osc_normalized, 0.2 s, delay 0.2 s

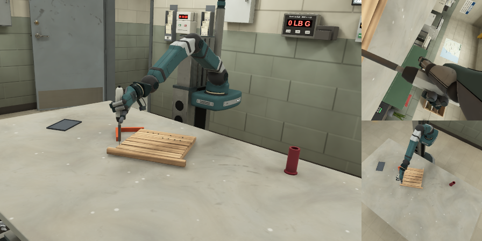R 72 -829 173, -54 -76 -35, 79 -60 9, 0, tips 64 97 78, 22 32 69, 5 34 63. Base. Camera 977 -1580 501, -57 77 -29, 79 60 6

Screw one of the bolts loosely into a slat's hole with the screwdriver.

[0.001, -0.008, -0.008, 0.000, 0.000, 0.000, 1.00, 0.000, 0.000, 0.000, 0.000, 0.000, 0.000, 0.000, 0.000, 0.000, 0.000, 0.000, 0.000]
